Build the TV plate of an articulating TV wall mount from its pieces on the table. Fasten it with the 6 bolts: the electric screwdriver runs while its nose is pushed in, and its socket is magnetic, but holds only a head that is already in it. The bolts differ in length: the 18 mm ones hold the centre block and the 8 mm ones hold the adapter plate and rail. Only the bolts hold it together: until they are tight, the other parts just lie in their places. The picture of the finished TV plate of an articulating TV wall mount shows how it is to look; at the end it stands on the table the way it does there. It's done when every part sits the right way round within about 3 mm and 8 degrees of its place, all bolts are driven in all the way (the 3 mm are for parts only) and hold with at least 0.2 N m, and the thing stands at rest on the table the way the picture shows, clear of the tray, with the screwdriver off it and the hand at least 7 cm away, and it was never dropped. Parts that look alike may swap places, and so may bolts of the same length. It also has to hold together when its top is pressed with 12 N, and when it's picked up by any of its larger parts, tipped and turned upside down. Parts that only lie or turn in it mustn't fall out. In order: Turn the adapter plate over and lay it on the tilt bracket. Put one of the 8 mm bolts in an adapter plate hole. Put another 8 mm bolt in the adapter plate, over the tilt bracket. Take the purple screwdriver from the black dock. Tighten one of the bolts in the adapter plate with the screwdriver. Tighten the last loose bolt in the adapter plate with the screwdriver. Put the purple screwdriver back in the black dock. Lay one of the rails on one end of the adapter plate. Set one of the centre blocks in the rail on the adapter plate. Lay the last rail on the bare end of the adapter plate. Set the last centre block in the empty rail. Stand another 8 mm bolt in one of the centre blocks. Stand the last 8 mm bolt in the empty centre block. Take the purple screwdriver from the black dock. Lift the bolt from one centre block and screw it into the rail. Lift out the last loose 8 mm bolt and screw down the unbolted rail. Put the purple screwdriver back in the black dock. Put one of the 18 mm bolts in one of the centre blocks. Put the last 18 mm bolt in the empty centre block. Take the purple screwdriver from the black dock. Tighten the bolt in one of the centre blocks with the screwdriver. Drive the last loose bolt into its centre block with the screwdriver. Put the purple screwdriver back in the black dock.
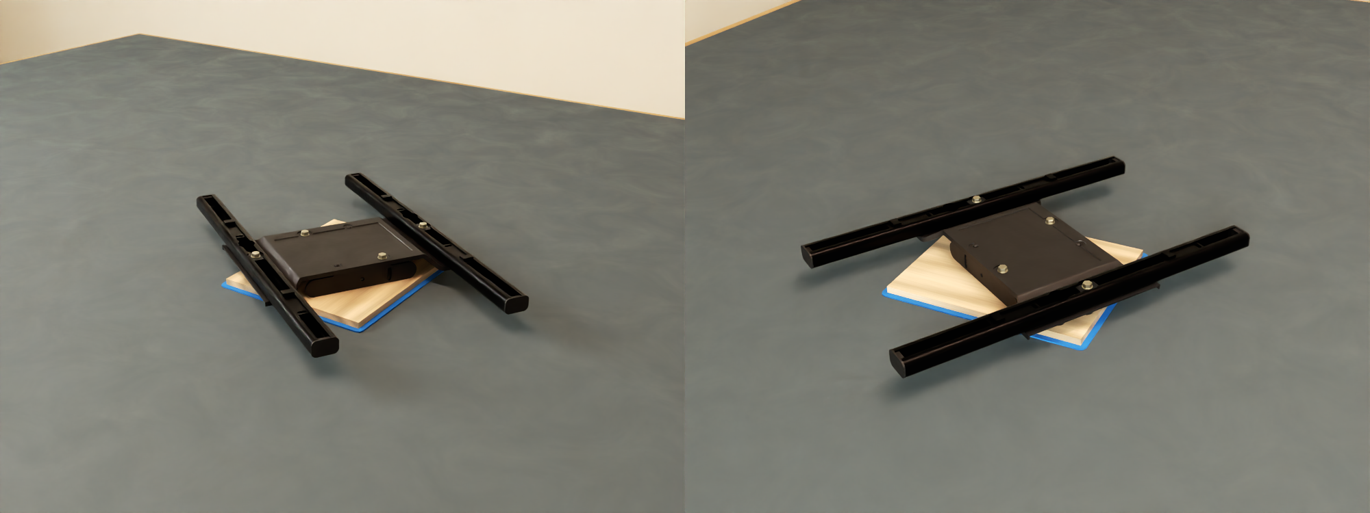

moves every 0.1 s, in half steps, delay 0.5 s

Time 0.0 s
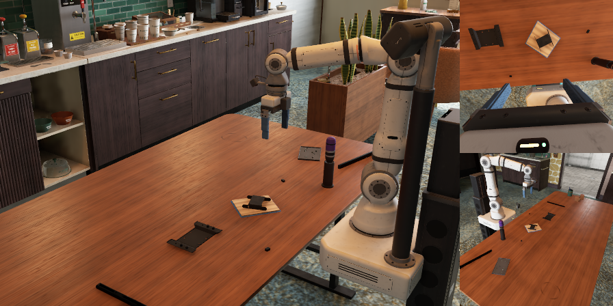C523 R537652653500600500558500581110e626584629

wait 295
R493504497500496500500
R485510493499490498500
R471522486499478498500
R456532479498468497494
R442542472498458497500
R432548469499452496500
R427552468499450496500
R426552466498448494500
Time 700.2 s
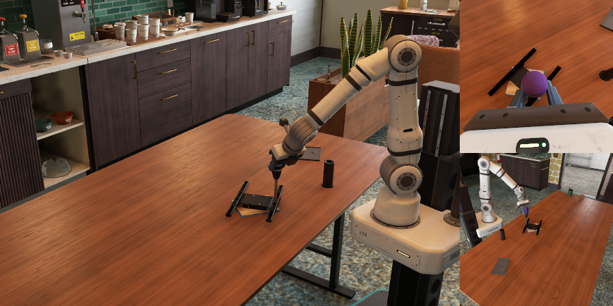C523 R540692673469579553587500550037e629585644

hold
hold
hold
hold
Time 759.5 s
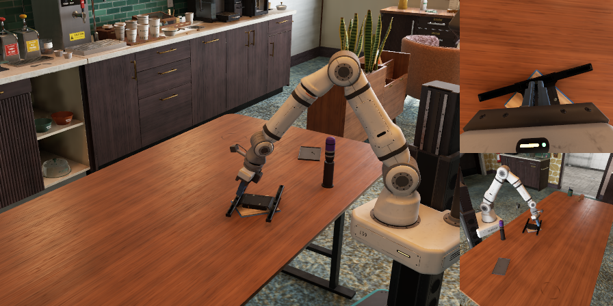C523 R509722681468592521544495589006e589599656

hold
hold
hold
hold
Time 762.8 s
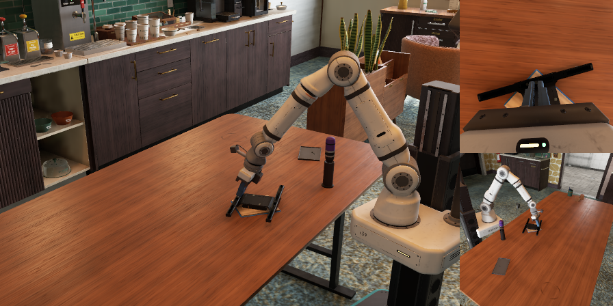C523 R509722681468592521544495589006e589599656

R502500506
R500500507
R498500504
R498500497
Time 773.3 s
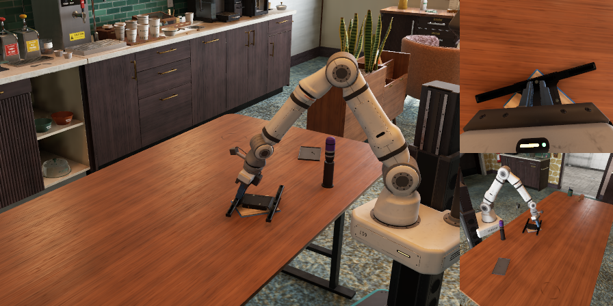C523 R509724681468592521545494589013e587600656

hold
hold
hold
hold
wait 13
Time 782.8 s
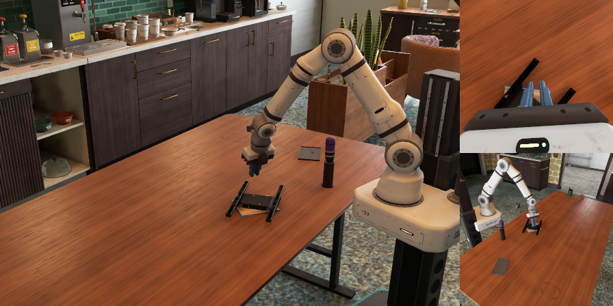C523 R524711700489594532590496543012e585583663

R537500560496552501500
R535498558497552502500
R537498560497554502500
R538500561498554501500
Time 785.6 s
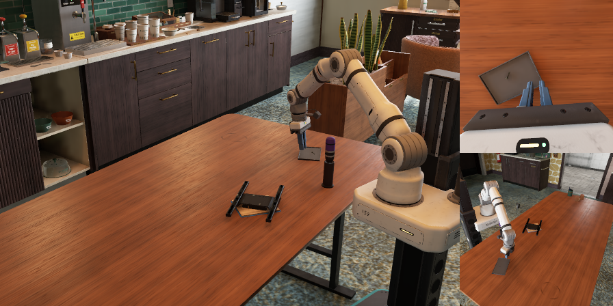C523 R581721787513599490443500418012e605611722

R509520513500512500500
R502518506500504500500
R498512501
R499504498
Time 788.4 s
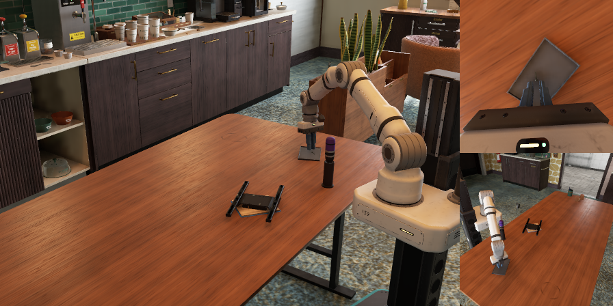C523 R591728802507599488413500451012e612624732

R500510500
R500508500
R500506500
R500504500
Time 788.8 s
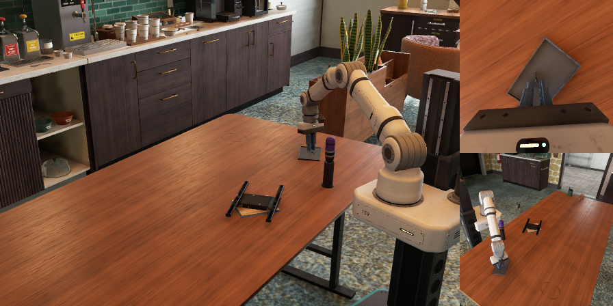C523 R592729802507599488413500450012e612625732

R500500500
hold
hold
hold
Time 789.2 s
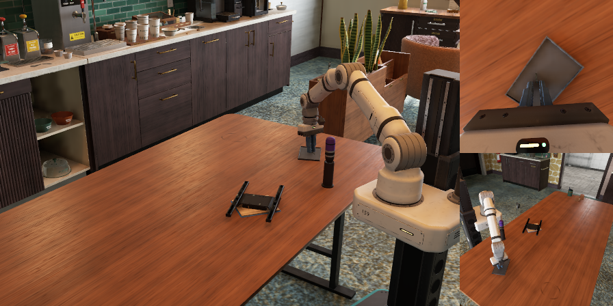C523 R592731802507599488414500449012e612626733

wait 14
R500500500500500500488
hold
hold
R499500498
hold
hold
hold
hold
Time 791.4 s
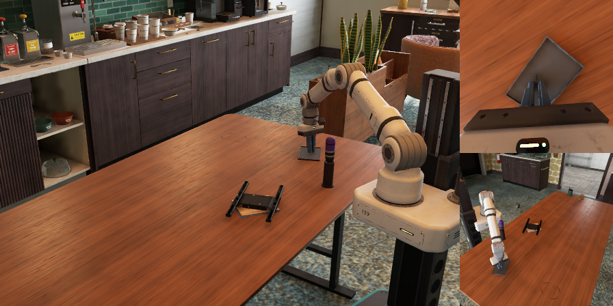C523 R592731802507599488414500449006e612626733

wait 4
R500498500
R500490500
R499478498500498500500
R497472495501494502500
R494472492503488501500
R487480482504476502500
R483486473506466505500
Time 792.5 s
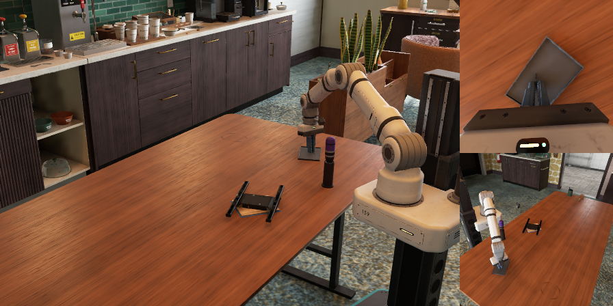C523 R592731802507599488414500449006e612625733

R481492462507456507500
R479492459508450509500
R477490453508448509500
R479490452507448510500
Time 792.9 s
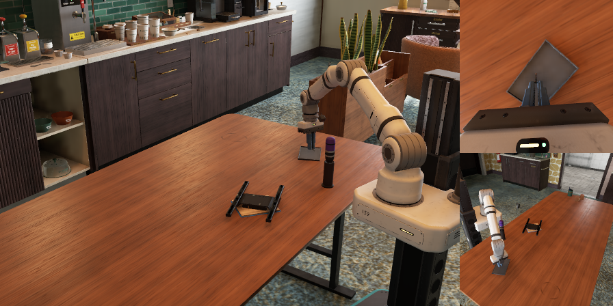C523 R591726801507599489416500446006e612622731

R480490450505448511500
R480492453504448512500
R483490454504448512500
R484490453502448510500
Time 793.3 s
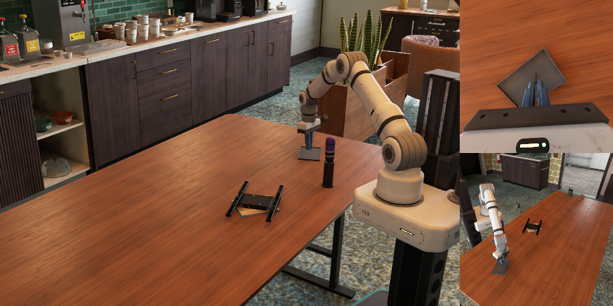C523 R587724794505600496435500424006e611612725

R486490451501448512500
R486490451499448513500
R487490453499448513500
R487490453498448511500
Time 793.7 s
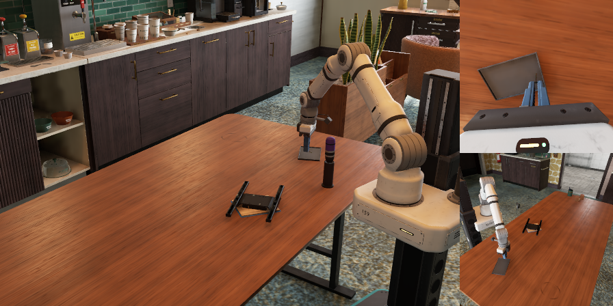C523 R582722783497600501471500404006e611602717

R487490453496446512500
R490490454494446512500
R491492452494448512500
R491492455494448512500
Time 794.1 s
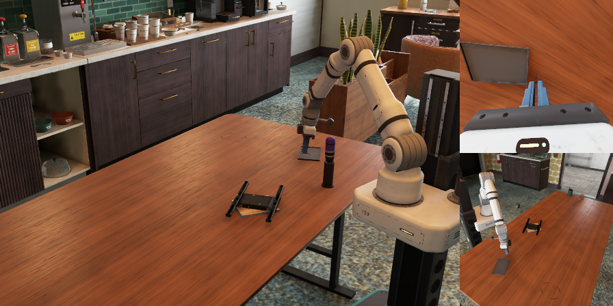C523 R580721775489599500503501400006e612597713

R491492455492446510500
R494490456491446508500
R494490456491448508500
R495490457491448508500
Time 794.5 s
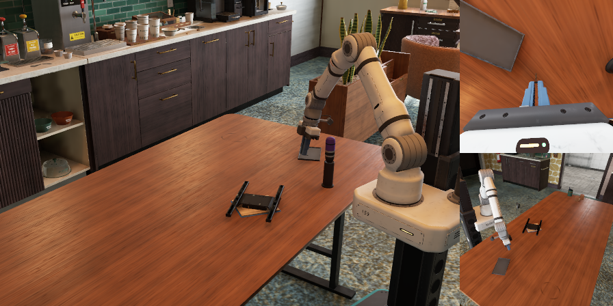C523 R577718764481598492543501410006e613593710

R496490459490448507500
R494490460489448505500
R494490460488446504500
R495492462488446504500
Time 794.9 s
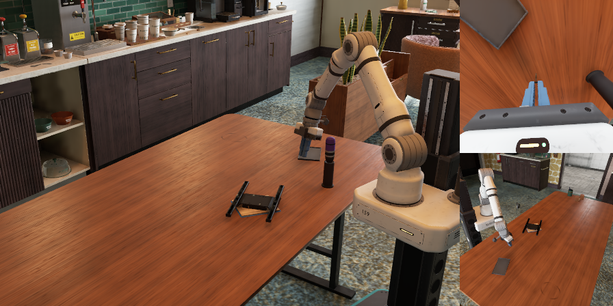C523 R575717756479596481570501428006e613593709

R495492465487448502500
R493492466487448502500
R492492464487448499500
R493492466487448499500
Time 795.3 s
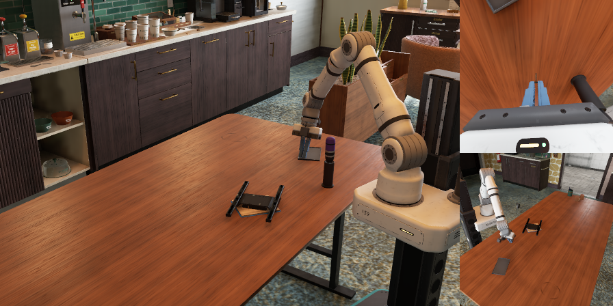C523 R574714747485593467593502462006e610593708

R493492466487448499500
R494492467488446496500
R493492469489446495500
R493492469488448494500
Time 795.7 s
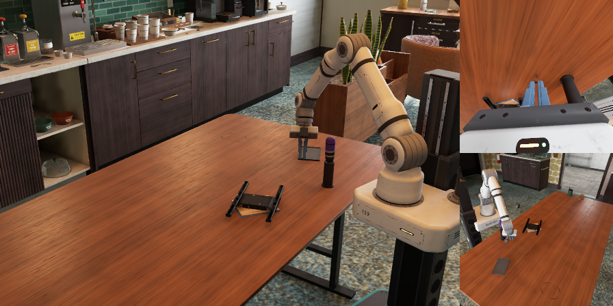C523 R573713739498589455600502499006e605595708

R491494470488448494500
R489496471490448492500
R488498469490448492500
R491500470492448491500
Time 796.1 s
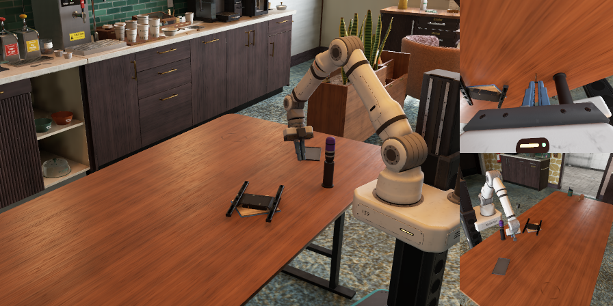C523 R571711733514586451595502531006e600597706

R489502471493448490500
R488502472493448490500
R486502473495446489500
R486502473495446489500
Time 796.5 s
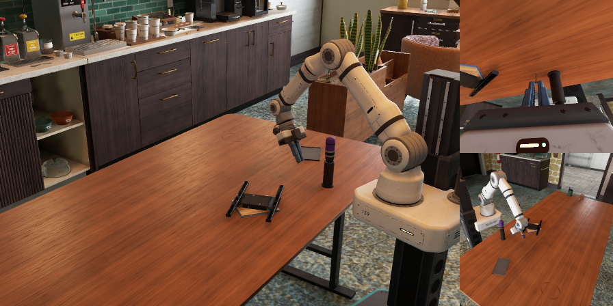C523 R570710727536581454578502563006e592599703

R485502471496448488500
R484502470496448488500
R484502470499448488500
R483500468499448488500
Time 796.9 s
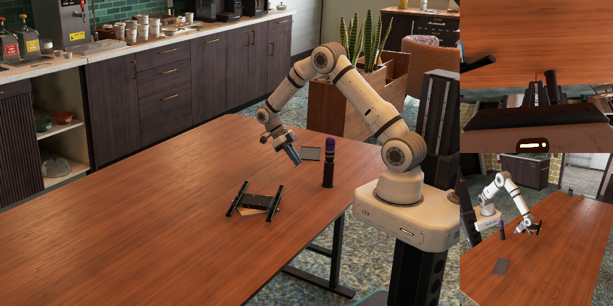C523 R567710721558575468546502589006e581601695

R480500468501448487500
R480500468502448489500
R481500469504446488500
R483498468505446489500
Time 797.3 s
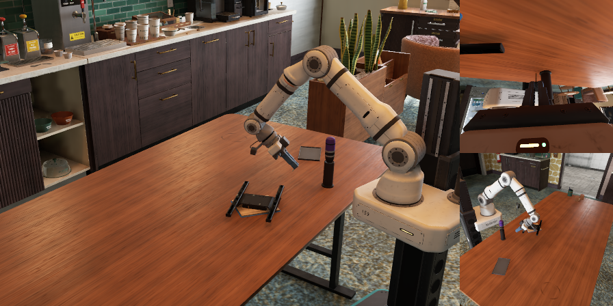C523 R564711716571570488515502599006e575602688

R481500469505448489500
R480500468506448491500
R480500468508448490500
R481500465509448492500
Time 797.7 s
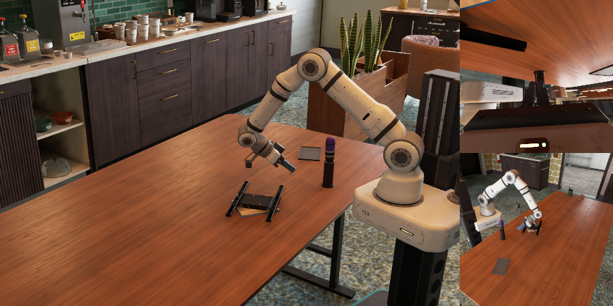C523 R560711709576563519474502596006e568601674

R482502464509448492500
R482502464509448492500
R481500465510448493500
R478500464511448495500
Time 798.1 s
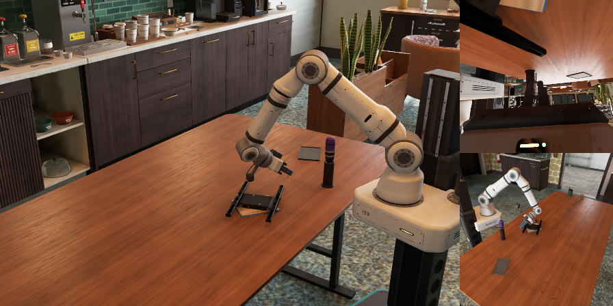C523 R556711704569557545444502583006e566600664

R479500463511446495500
R481502462509446496500
R481502462510448498500
R481500462512448499500
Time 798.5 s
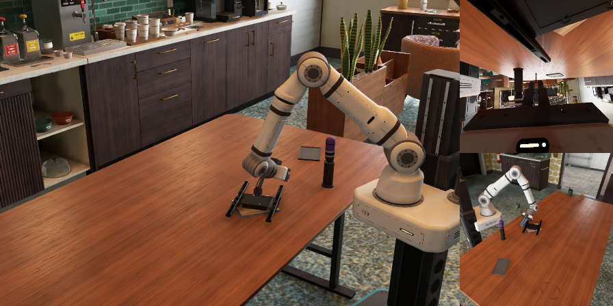C523 R552711696548548573416503553006e564599648

R483502461513448501500
R483502461513446501500
R484502463511448502500
R484502463511450502500
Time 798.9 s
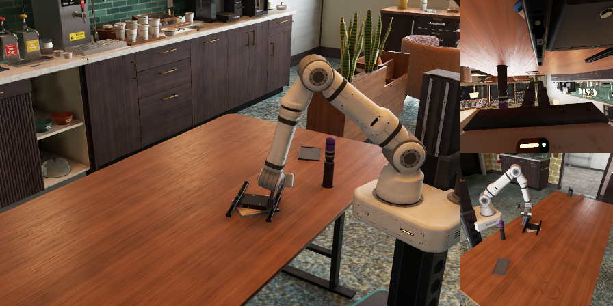C523 R547711688518541589402503519006e565599637

R487500467509454503500
R489504474509462503500
R493512483505474504500
R495520489502486503500
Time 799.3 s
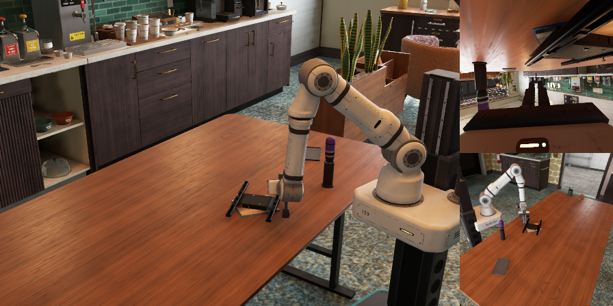C523 R544712681488534593401503487006e565600629

R498522494500494500500
R499518498
R500510500
hold
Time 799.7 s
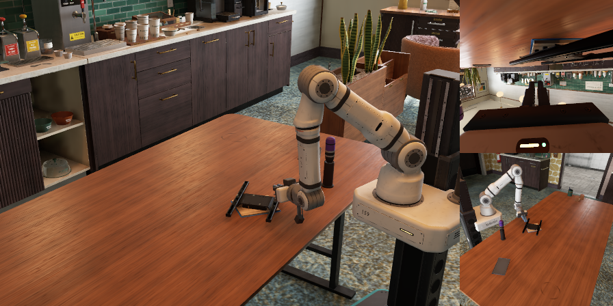C523 R541712675459527587410503456006e564603623

hold
hold
hold
hold
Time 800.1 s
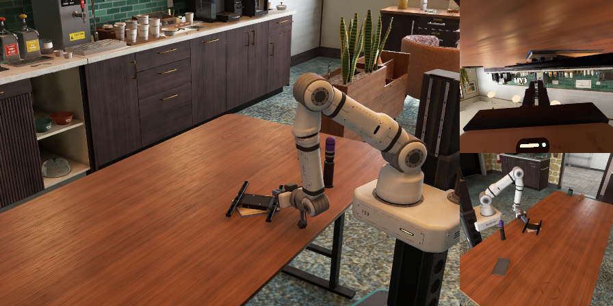C523 R540716673453526584413503450006e560609621

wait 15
R500502500
R501504502
R501508502
R501508502
R503508501
R502508499
R500508500
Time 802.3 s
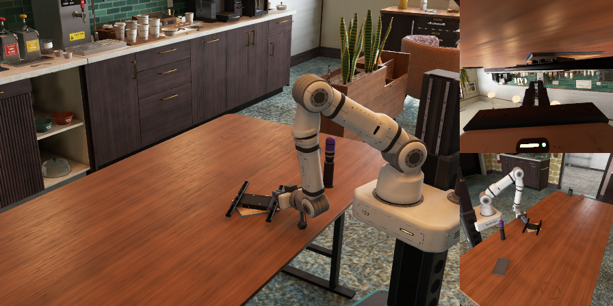C523 R540717673453526584413503451006e560609621

R500508500500500500500
R500500500
hold
hold
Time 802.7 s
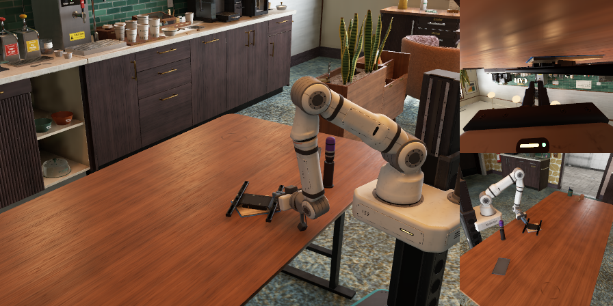C523 R541718673453526584413503451006e559611621

hold
hold
hold
hold
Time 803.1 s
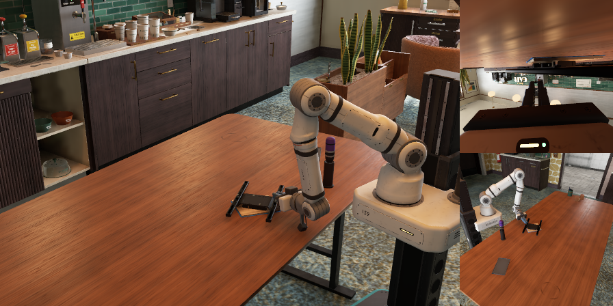C523 R541719673453525585413503451006e559611621

hold
hold
R498502501
hold
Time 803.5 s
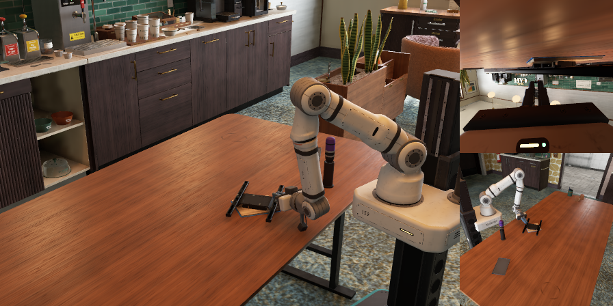C523 R541719673453525584413503451006e559611621

R500502500
R502500499
R503500498
hold
R503500501
hold
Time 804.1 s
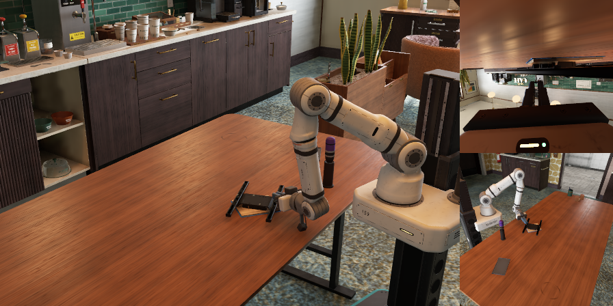C523 R541719673453525585413503451006e559612621

R499500503
hold
R498498501
hold
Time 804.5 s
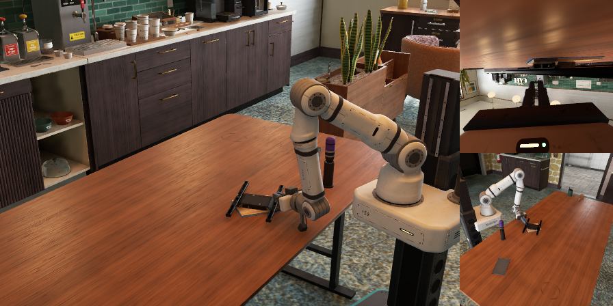C523 R541719673453525584413503451006e559612620

R499498498
R499500498
hold
R502502499
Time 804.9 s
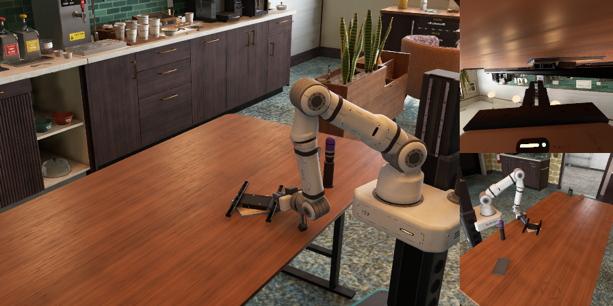C523 R541719673453525584413503451006e558612621

R503500501
hold
R501500504
hold
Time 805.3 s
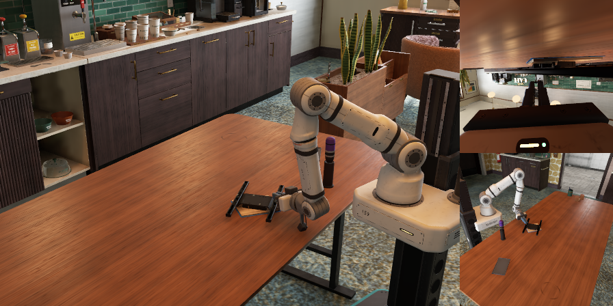C523 R541719673453525585413503451006e559611621

R500500500
hold
R499500498
hold
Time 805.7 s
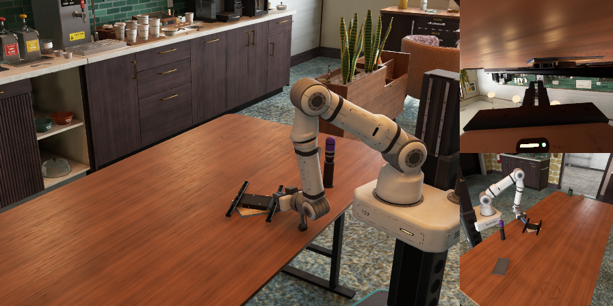C523 R541719673453525584413503451006e559612621

hold
hold
hold
hold
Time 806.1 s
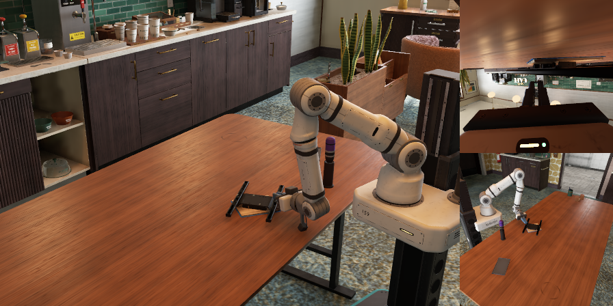C523 R541719673453525584413503451006e558612621

hold
hold
R500502500
hold
R500502500
hold
hold
R500500500
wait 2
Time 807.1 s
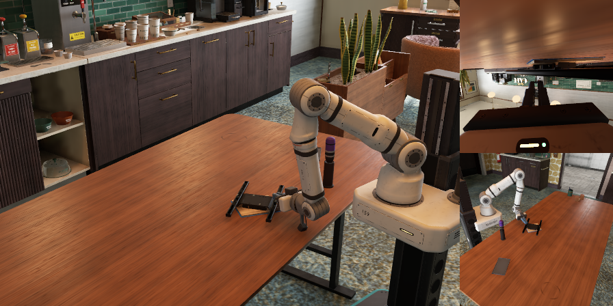C523 R541719673453525584413503451006e558612621

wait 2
R501500502
R501498504
R499498503
R499498498
R498498494
R500498493
R502500496
R504500502
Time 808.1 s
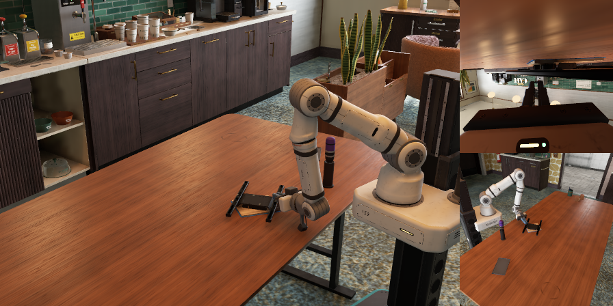C523 R541719674453525584413503451006e558612621

R502500506
R500500507
R498500504
R497500499
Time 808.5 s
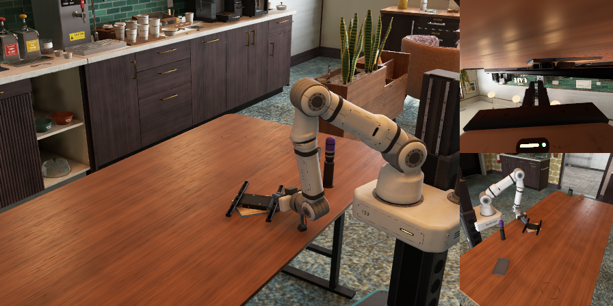C523 R541719673453525584413503451006e559612620

R498498494
R500498493
R502500496
R502500503
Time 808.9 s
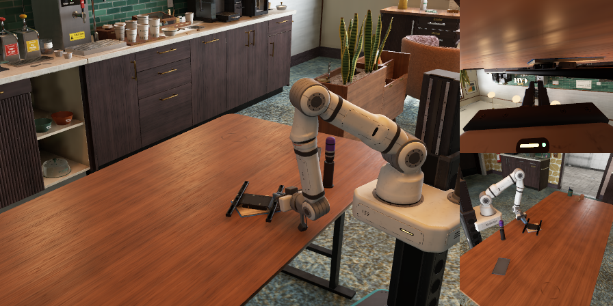C523 R541719674453525584413503451006e558612621

R502500506
R502500506
R499500503
R496500498
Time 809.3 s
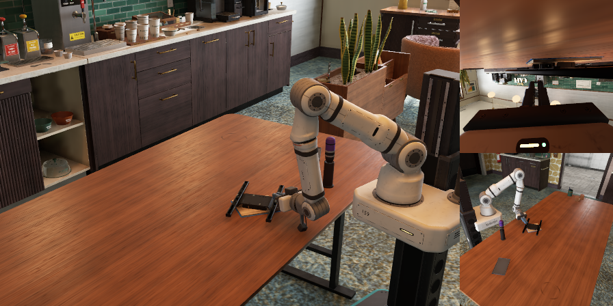C523 R541719673453525584413503451006e559612620

R497500495
R500500493
R503500498
R504500502
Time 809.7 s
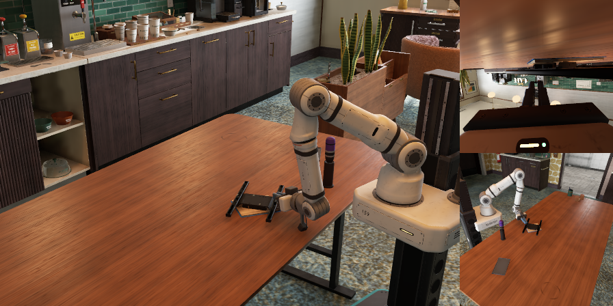C523 R541719674453525584413503451006e558612621

R502500506
R500498507
R499498503
R499500498
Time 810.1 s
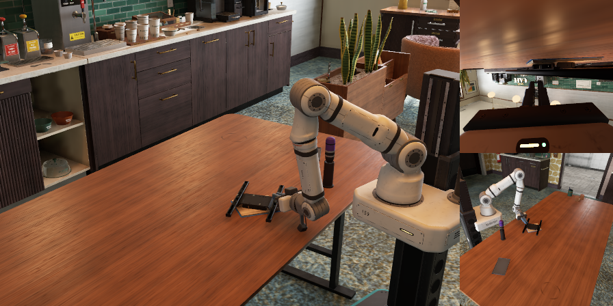C523 R541719673453525584413503451006e559612620

hold
hold
hold
hold
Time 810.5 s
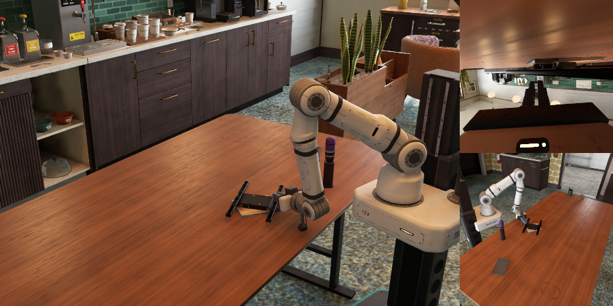C523 R541719674453525584413503451006e558612621

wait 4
R500502500
R500504500
R499506498
R500506500
R502506499
R503504501
